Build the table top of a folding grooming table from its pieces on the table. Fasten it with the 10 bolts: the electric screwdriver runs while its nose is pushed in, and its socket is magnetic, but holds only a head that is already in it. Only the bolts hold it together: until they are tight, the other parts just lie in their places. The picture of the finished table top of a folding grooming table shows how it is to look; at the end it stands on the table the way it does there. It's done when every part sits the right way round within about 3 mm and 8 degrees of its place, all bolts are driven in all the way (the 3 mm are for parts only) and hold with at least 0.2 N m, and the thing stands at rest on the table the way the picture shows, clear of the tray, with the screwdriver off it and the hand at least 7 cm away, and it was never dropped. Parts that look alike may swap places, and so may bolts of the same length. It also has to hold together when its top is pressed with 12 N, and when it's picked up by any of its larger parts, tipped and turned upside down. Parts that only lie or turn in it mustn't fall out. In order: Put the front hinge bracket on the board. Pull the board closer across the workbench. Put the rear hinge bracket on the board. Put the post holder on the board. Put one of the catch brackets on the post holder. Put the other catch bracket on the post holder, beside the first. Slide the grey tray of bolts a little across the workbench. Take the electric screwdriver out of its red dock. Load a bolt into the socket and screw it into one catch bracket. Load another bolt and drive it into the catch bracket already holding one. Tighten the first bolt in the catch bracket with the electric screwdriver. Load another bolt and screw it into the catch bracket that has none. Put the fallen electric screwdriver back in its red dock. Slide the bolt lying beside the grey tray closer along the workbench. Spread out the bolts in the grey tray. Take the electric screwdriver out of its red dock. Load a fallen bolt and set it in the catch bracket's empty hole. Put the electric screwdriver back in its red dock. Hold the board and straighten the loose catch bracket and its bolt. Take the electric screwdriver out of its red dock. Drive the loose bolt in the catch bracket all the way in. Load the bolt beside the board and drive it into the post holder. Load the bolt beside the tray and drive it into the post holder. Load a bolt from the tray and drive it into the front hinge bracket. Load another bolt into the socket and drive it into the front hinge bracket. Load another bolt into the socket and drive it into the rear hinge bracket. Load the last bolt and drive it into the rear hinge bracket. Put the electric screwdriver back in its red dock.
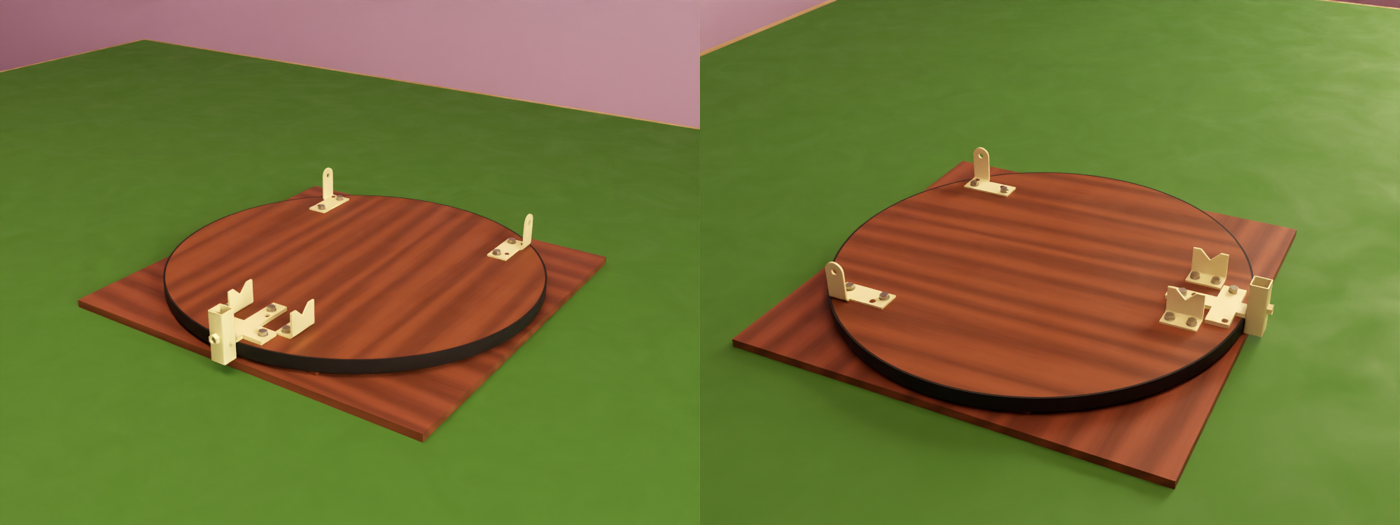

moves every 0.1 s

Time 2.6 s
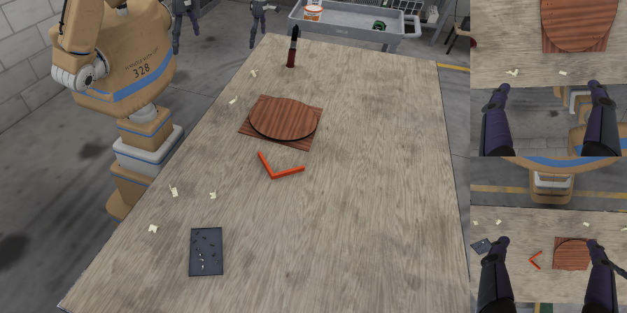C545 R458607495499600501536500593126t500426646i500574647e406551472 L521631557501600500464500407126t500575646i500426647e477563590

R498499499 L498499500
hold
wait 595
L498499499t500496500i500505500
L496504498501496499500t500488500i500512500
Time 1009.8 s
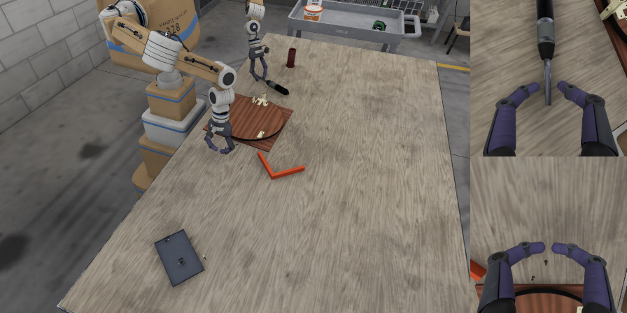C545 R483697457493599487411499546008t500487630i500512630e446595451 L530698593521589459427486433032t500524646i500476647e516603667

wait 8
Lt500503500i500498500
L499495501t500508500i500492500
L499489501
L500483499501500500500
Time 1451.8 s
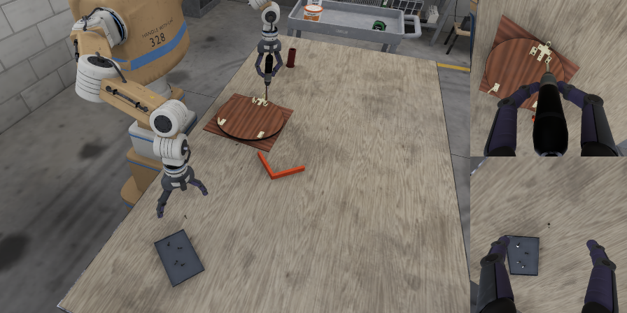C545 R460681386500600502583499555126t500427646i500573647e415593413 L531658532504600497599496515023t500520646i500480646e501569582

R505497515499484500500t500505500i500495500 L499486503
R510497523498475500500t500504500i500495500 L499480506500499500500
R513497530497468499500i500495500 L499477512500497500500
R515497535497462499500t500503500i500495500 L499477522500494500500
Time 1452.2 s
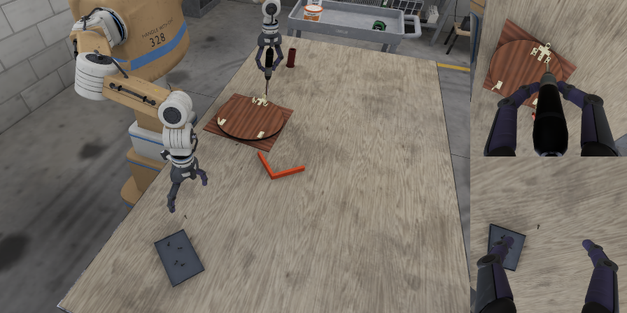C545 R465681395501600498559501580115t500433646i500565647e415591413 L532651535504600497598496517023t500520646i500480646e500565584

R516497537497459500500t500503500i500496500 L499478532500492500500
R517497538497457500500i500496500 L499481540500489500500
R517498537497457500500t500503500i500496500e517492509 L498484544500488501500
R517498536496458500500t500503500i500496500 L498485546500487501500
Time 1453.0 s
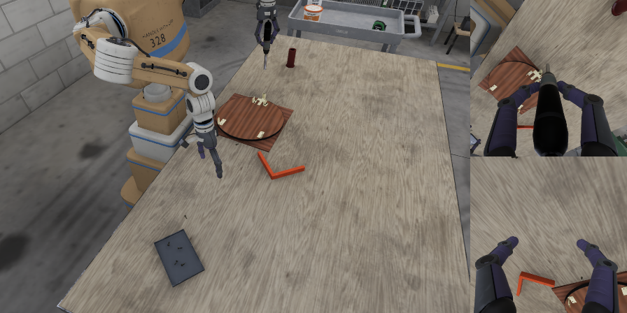C545 R479680427507599491440512579098t500441647i500555647e427585420 L531639566505600497589497546023t500520646i500480646e500557615

R517499538495457501500t500503500i500495500e526493519 L499496507
R518499537495458501500t500498500i500495500
R518498537495457502500i500495500
R517499536495458502500i500495500
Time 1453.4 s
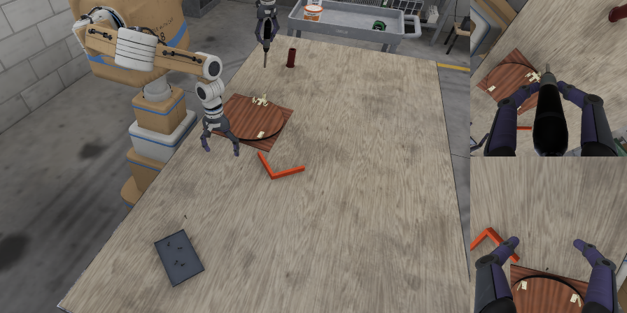C545 R487680444511599489404514525092t500441647i500550647e438582429 L531639568505600498588497547023t500520646i500480646e500556616

R518498537495457502500i500495500
R517497536495459502500i500495500e522494528
R517497537494458502500i500495500
R517497536494458501500i500495500
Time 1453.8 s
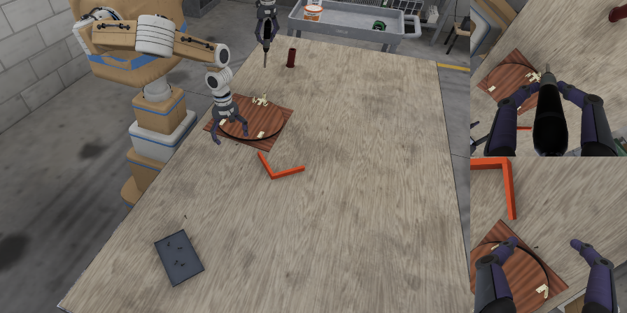C545 R494680460515598488408510461087t500440647i500544647e447579441 L531639568505600498588497547023t500520646i500480646e500556616

R515497534494459502500i500495500e516503524
R513498532495462502500i500495500
R511499528496468501500i500495500
R508499520497477500500i500495500
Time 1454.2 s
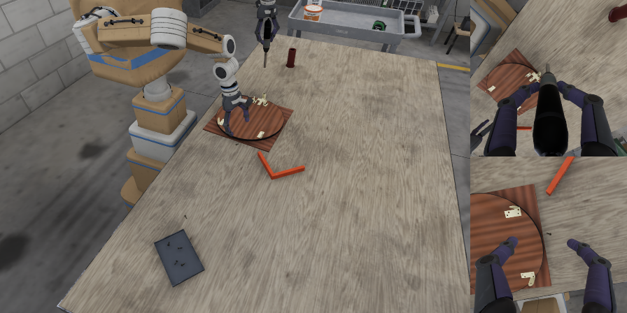C545 R501680474519598490443503418082t500440647i500539647e453579452 L531639568505600498588497547023t500520646i500480646e500556616

R505498513498485500500i500495500
R502498505499493500500i500495500
Ri500495500
Ri500495500
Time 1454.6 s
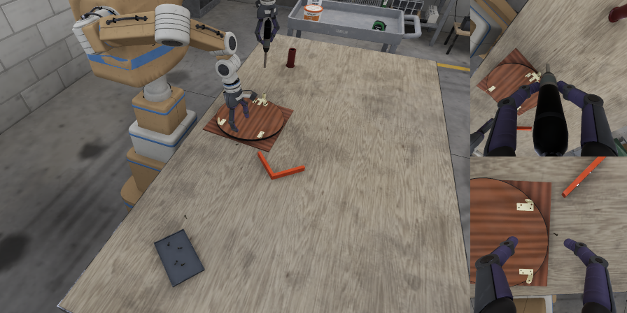C545 R502680477520598491456500410077t500440646i500534647e455579455 L531639568505600498588497547023t500520646i500480646e500556616

Ri500495500
Ri500495500
Ri500495500 B500502500
Ri500495500 B500510500
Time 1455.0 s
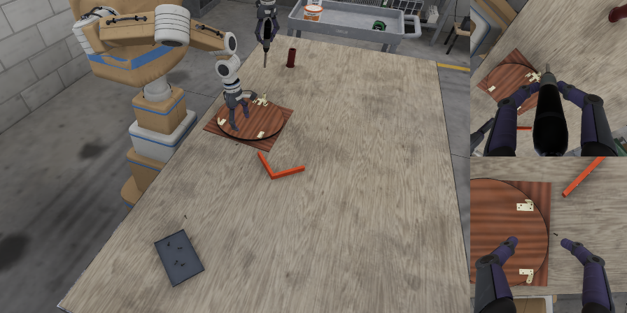C545 R502680477520598491456501410071t500440646i500527647e455579455 L531639568505600498588497547023t500520646i500480646e500556616

Ri500495500 B500522500
Ri500495500 B500535500
Ri500495500 B500546500
Ri500495500 B500555500
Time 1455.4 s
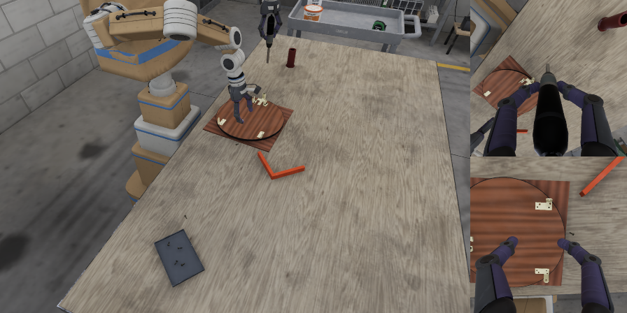C545 R507680490520598491456501410065t500440646i500522647e460579468 L536639581505600498588497547023t500520646i500480646e506556630

Ri500495500 L499498501499500500500 B500560500
Ri500495500 B499561500
Ri500495500 B499562500
R498498501i500495500 B500557500
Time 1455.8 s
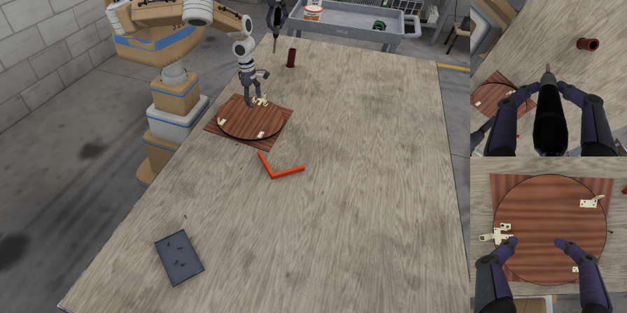C545 R517680516520598491456501410060t500440646i500516647e469579493 L546639606505600498588497547023t500520646i500480646e515556655

Ri500495500 B500550500
Rt500502500i500497500 B500541500
Rt500513500i500495498 B500529501
Rt500518500i500488495 L497497498 B500516501
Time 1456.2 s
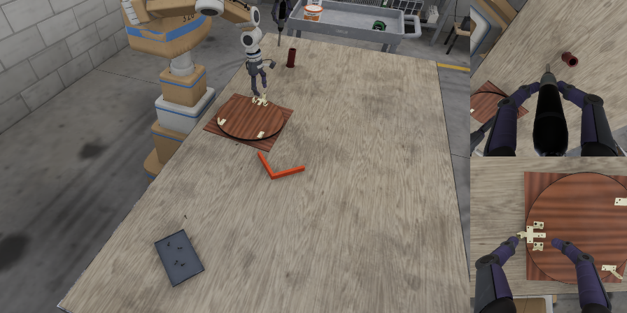C545 R523680532520598491456500410054t500441646i500512647e476579509 L552639622505600497588497547023t500520646i500480646e522556671

Rt500522499i500481491
Rt500517498i500482491
Rt500514498i500487494
Rt500511498i500494498
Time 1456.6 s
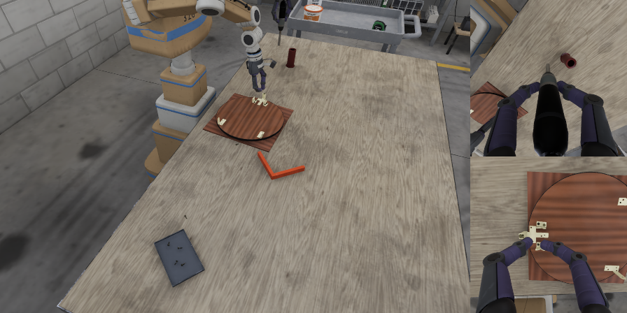C545 R524680533520598491456501410012t500465645i500494638e476579511 L552639624505600498588497548023t500520646i500480646e522556673

Rt500509499i500499501
Rt500507499
Rt500505499
Rt500504499
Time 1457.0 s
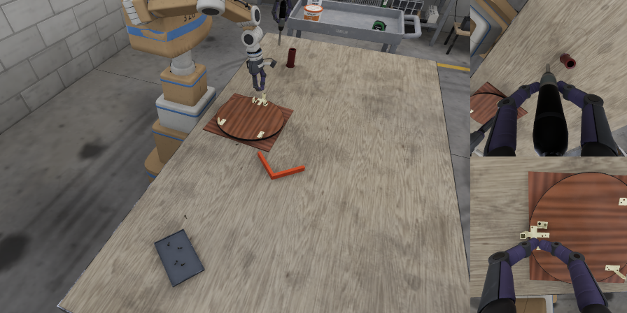C545 R524680534520598491456501410000t500476644i500491638e477579511 L553639625505600497588497548023t500520646i500480646e522556673

hold
hold
Ri500499499
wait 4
R499509499
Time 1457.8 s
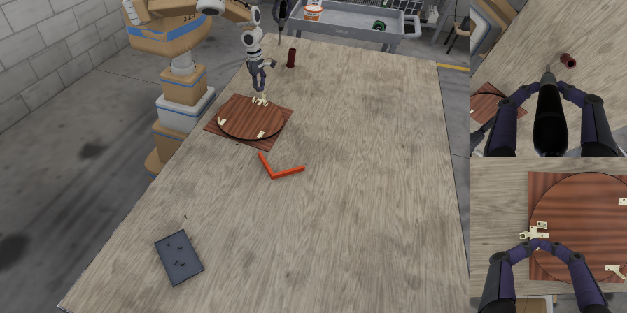C545 R524680534520598491456501410000t500478643i500492638e477579511 L553639624505600498588497548023t500520646i500480646e522556673

R500521499 L499497499
R499518499499500500500
hold
hold
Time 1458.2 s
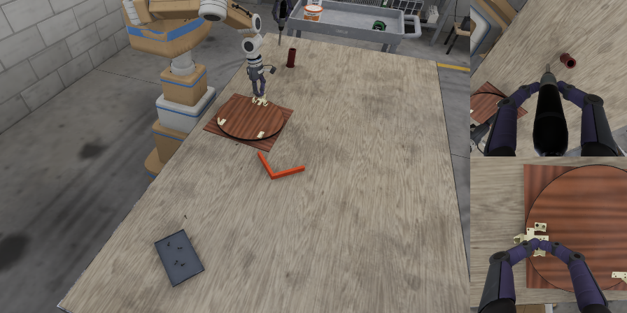C545 R524686533519598490456500410000t500478643i500492638e478584512 L553639624505600498588497548023t500520646i500480646e522556673

hold
hold
L499498499
hold
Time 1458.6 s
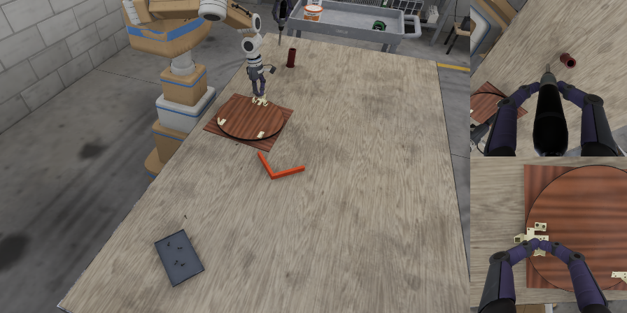C545 R524686533520598490456500410000t500478643i500492638e478584512 L553639624505600498588497548023t500520646i500480646e522556673

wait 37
Li500535481
hold
hold
hold
hold
hold
hold
R499502499t500507498i500492495
R500508498t500512496i500488491
R501512498i500488491e502516498
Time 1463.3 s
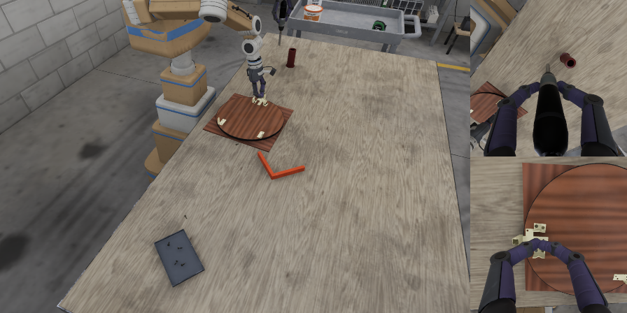C545 R525689533520598490456500410000t500480643i500490637e478585512 L553639624505600498588497548023t500520646i500480646e522556673

R500512498t500511496
R499510498
R499508499501500499500
R500504500
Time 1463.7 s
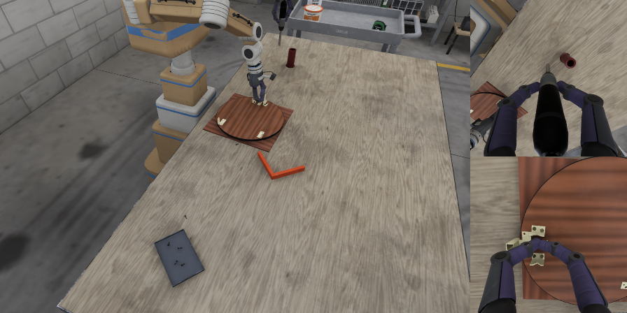C545 R525693533520598491456500410000t500480643i500491637e479590511 L553639624505600498588497548023t500520646i500480646e522556673

R500501499
hold
R499499499
R500499499
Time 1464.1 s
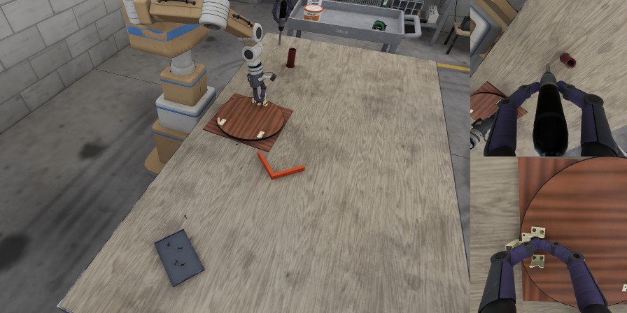C545 R526694532520598491456501410000t500480643i500491637e479591511 L553639624505600498588497548023t500520646i500480646e522556673

hold
R500498499
hold
hold
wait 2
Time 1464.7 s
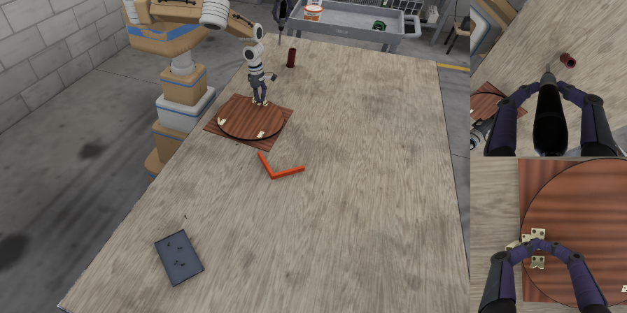C545 R526694532520598491456501410000t500480643i500491637e479591511 L553639624505600498588497548023t500520646i500480646e522556673

hold
R498499500
hold
hold
hold
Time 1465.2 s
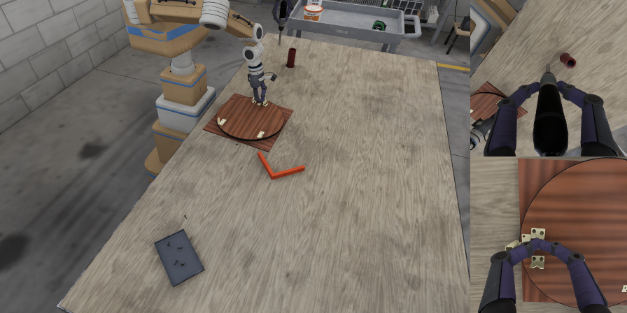C545 R526694532520598491456501410000t500480643i500491637e479591511 L553639624505600498588497548023t500520646i500480646e522556673

hold
hold
hold
hold
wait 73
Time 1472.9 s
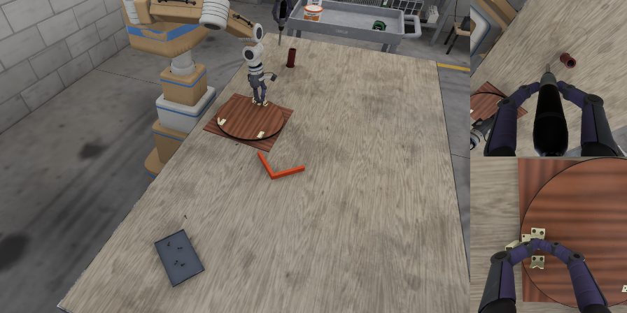C545 R526694532520598491456501410000t500480643i500491637e479591511 L553639624505600498588497548023t500520646i500480646e522556673

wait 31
R498497500
R496496501
R495496501t500504503i500524509
R496497500e499505497
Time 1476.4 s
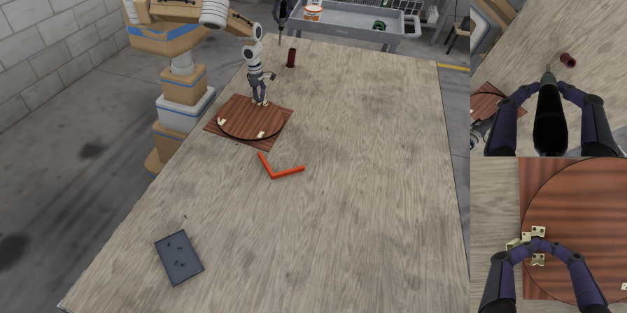C545 R525693533520598491456501410000t500481644i500493639e479590511 L553639624505600498588497548023t500520646i500480646e522556673

R497498498i500522508
R497499497t500501501e499507496
R497499497 Le500502497
hold
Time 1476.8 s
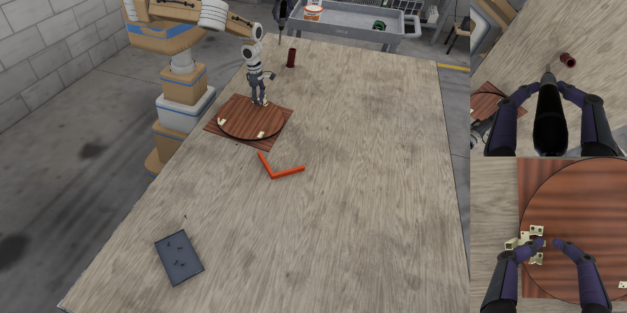C545 R525692532520598491455501410013t500484646i500514646e478592508 L553638624505600497588497548023t500520646i500480646e523555673

R498500499
R499499498
R499502499
hold
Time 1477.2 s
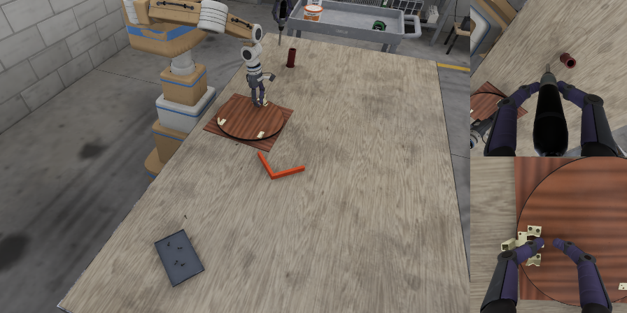C545 R525694531520598491455501410013t500484646i500514646e478593508 L553639624505600498588497548023t500520646i500480646e522556673

R499499500
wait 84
R499498499
R500498499
R500499499
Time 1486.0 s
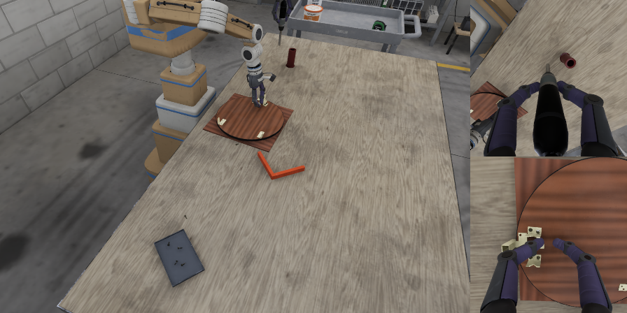C545 R525694531520598491455501410013t500484646i500514646e478593508 L553639624505600498588497548023t500520646i500480646e522556673

R500499499
hold
R499499500
hold
hold
hold
hold
hold
hold
hold
hold
hold
hold
hold
hold
hold
hold
hold
Rt500500499
hold
hold
hold
hold
Rt500500501
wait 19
Rt500499500
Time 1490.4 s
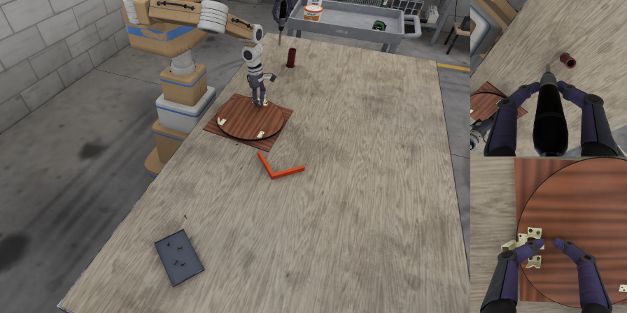C545 R525694531520598491456501410013t500485646i500514646e478594508 L553639624505600498588497548023t500520646i500480646e522556673

hold
hold
hold
hold
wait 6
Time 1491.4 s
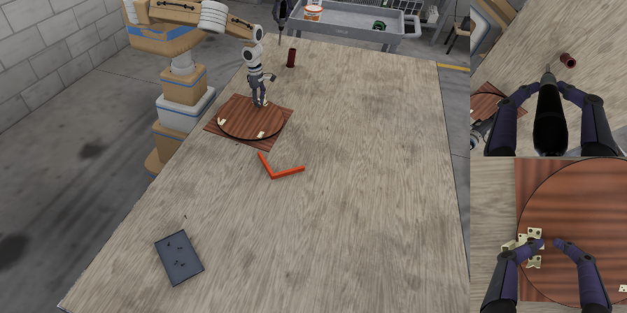C545 R525694531520598491456501410014t500484646i500514646e478594508 L553639624505600498588497548023t500520646i500480646e522556673

Rt500501500
hold
hold
hold
Rt500499500
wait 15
Rt500500501
hold
hold
hold
hold
R500499499t500500499
hold
R500499499
R501498499
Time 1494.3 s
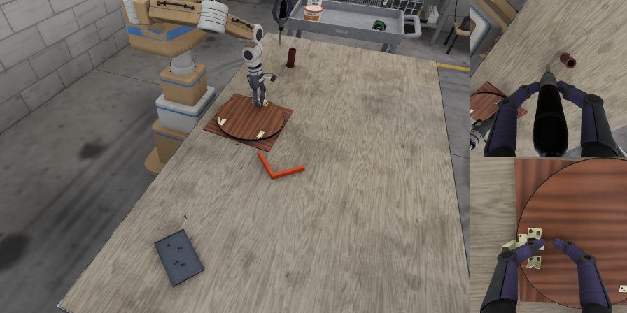C545 R525694531520598491456501410013t500485646i500514646e478594508 L553639624505600498588497548023t500520646i500480646e522556673

hold
hold
hold
hold
hold
hold
Rt500499501
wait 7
Rt500498500
hold
hold
hold
hold
hold
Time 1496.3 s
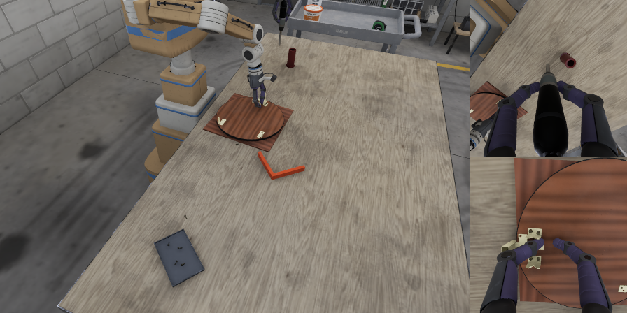C545 R526694531520598491456501410013t500484646i500514646e478594508 L553639624505600498588497548023t500520646i500480646e522556672

hold
hold
hold
Rt500498501
hold
hold
hold
hold
hold
hold
hold
hold
hold
hold
Rt500499501
hold
hold
hold
hold
hold
Rt500498500
hold
hold
hold
hold
hold
hold
Rt500498501
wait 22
Rt500499500
hold
hold
hold
hold
hold
hold
hold
hold
R501498500
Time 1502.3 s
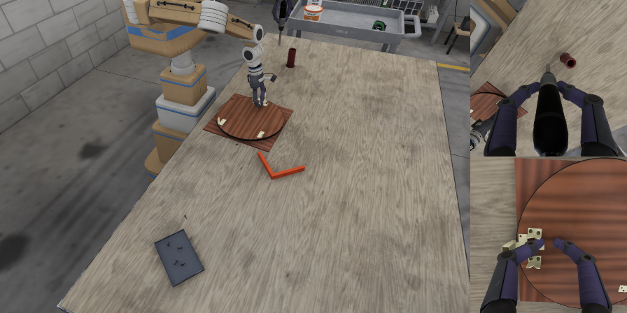C545 R526694531520598491456501410013t500484646i500514646e478594508 L553639624505600498588497548023t500520646i500480646e522556672

R502498500
hold
Lt500476489i500533484
R501498499
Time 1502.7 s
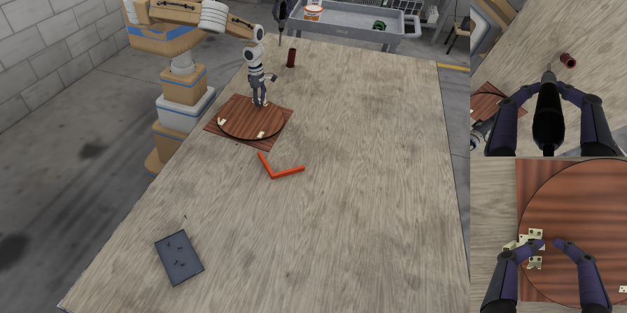C545 R526694531520598491456501410013t500485646i500514646e478594509 L553639624505600498588497548018t500518645i500483645e522556672

R502498499 Li500532483
hold
Rt500499501 Lt500477489i500534482
hold
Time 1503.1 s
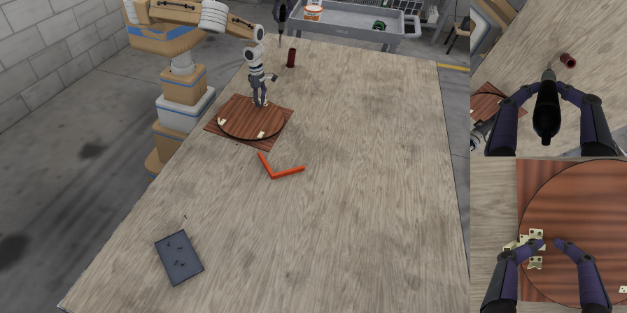C545 R526694531520598491456501410013t500484646i500515646e478594509 L553639624505600498588497548018t500517645i500482646e522556672

hold
hold
hold
hold
hold
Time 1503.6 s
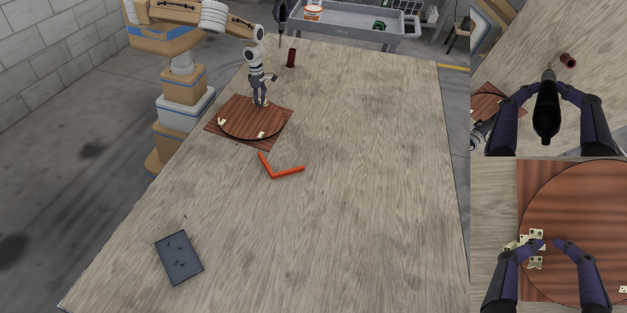C545 R526694531520598491456501410013t500485646i500515646e478594509 L553639624505600498588497548018t500517645i500482646e522556672

hold
hold
hold
hold
hold
hold
hold
hold
hold
hold
hold
hold
Rt500498500
hold
hold
R500499499
hold
hold
hold
Rt500499501
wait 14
Rt500499500
hold
hold
hold
hold
Rt500500501
hold
hold
hold
hold
hold
Rt500499500
hold
hold
hold
hold
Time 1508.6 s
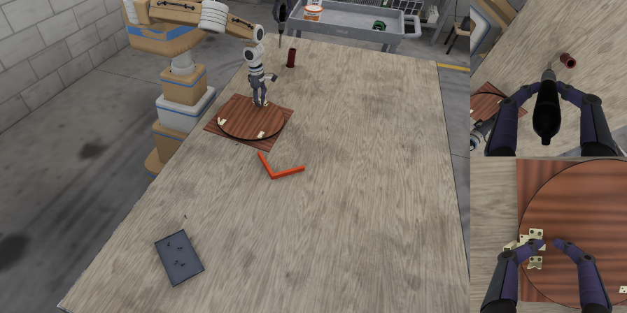C545 R526694531520598491456501410013t500484646i500515646e478594509 L553639624505600498588497548018t500517645i500482646e522556672

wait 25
Rt500500499
hold
hold
hold
hold
Rt500500501
hold
hold
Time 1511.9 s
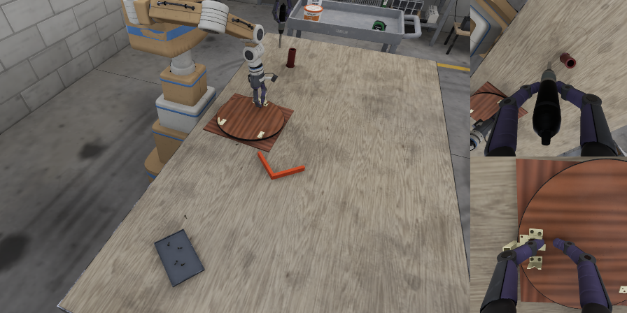C545 R526694531520598491456501410013t500485646i500515646e478594509 L553639624505600498588497548018t500517645i500482646e522556673

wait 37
Rt500501500
hold
hold
hold
hold
hold
Rt500499500
hold
hold
hold
hold
hold
hold
Rt500500501
hold
hold
hold
hold
Rt500500499
hold
hold
hold
hold
Lt500476488
hold
hold
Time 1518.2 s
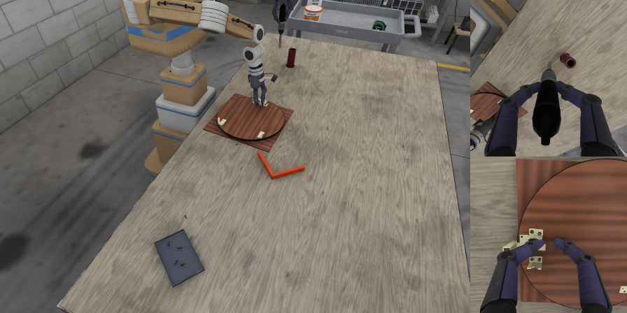C545 R526694531520598491456501410013t500484646i500515646e478594509 L553639624505600498588497548018t500517645i500482646e522556672

hold
hold
hold
Rt500500501
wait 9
Rt500499499
hold
L502497501
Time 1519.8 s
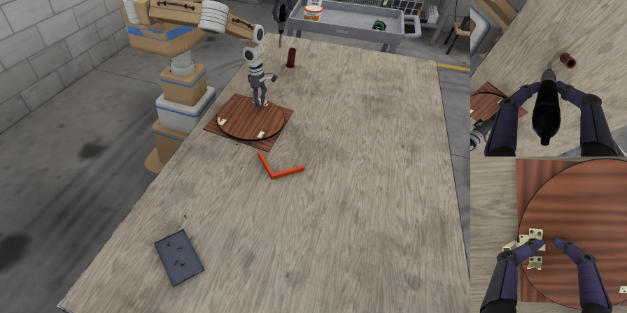C545 R526694531520598491456501410014t500484646i500515646e478594509 L553639624505600498588497548018t500517645i500482646e522556672

R499498500 L508495503
R498497500 L516494506499500500500
R497496501 L524493510498499501500
R496493501t500501500 L529493513
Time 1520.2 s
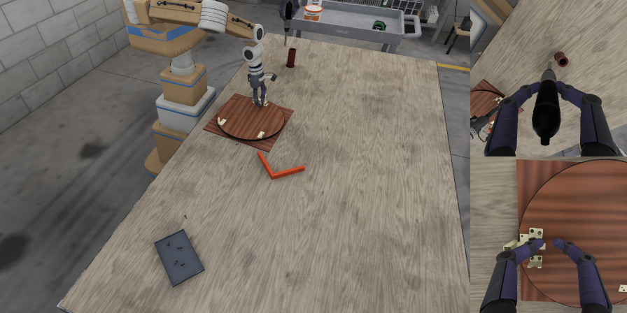C545 R526693531520598491456501410014t500484645i500515646e478593509 L560637627503600496588499548018t500517645i500482646e523557672

R495490501t500501501 L530495513499500500500
R495487501 L523498509499500500500
R496484501 L516502506499500500500
R497485501 L509504503
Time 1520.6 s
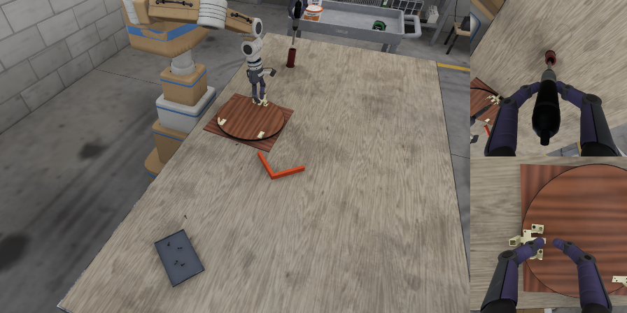C545 R525688532520597491455501410013t500485646i500515646e477590507 L572638631502600494588501548018t500517645i500482646e525559669

R498488500 L503504501
R498492500 L500502500
hold
R499498499
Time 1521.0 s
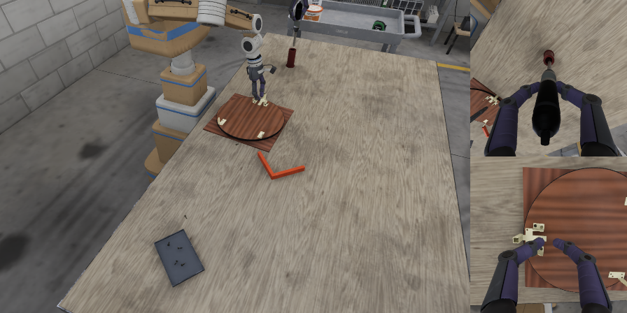C545 R525685532520598491456501410013t500485646i500515646e477588507 L573639632502600494588501548018t500517645i500482646e525561668

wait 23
Lt500477489
hold
hold
hold
hold
hold
hold
hold
hold
hold
hold
L497500500499500500500
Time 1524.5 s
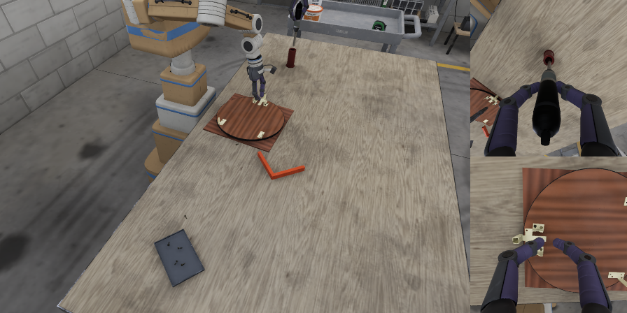C545 R525685532520598491456501410013t500485646i500515646e477588507 L573639632502600494588501548018t500517645i500482646e525560668

L497503500
L496507501499500501500
L496510501
L497515501
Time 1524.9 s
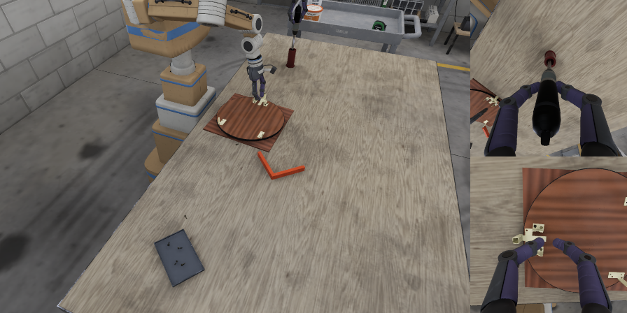C545 R525685532520598491456501410013t500485646i500515646e477588507 L572643632501600493588502548018t500517645i500482646e526563670

L497520500
L497522501e508519502
L498522501
L498523501
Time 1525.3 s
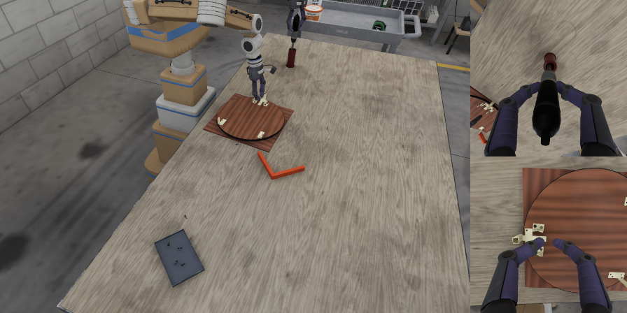C545 R525685532520598491456501410013t500485646i500515646e477588507 L572655632501600493588502548018t500517645i500482646e529569672

L497522500
L497517499e506517499
L498511499
L498504499
